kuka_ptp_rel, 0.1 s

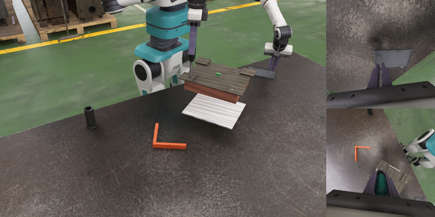R joints 106 61 -89 110 -77 103 -164, 406 -292 322, -3 -1 -100, -57 82 0, 27. L joints 78 28 -106 64 -100 86 -23, 509 306 43, -17 33 -93, -89 -45 1, 8. Torso joints 408. Base. Camera 1045 -1125 802, -56 58 -59, 72 69 0

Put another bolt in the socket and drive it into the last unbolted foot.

R: PTP_REL {A1 -0.02, A2 0.00, A3 0.00, A4 0.08, A5 0.00, A6 -0.03, A7 0.08}
R: GRIP(0.0)
L: GRIP(9.0)
